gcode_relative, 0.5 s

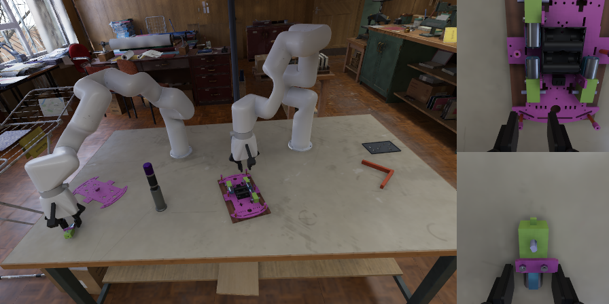R 560 -672 30, 11 3 -99, 30 -95 0, 40. L 353 19 110, -1 0 -100, 28 -96 0, 30. Camera 1165 10 724, -83 -6 -55, -2 100 -8

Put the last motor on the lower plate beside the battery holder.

T1 G91 G1 X-0.2 Y-0.1 Z-0.8 A0.0 B0.0 C0.0 S0.0
T2 G91 G1 X0.5 Y0.0 Z0.8
